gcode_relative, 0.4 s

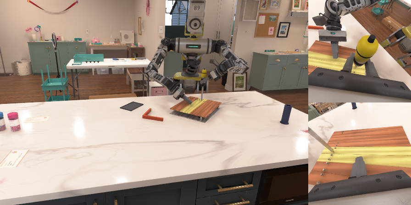R 545 -19 54, 16 80 -58, 98 -19 0, 0. L 464 62 181, -33 -70 -64, -90 43 0, 31. Base. Camera 1980 -114 559, -94 -10 -34, -11 99 2

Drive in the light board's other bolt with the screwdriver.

T1 G91 G1 X0.0 Y0.0 Z0.0 A0.0 B0.0 C0.0 S0.4
T2 G91 G1 X-0.8 Y-0.3 Z-5.7 A0.0 B0.0 C0.0 S21.5
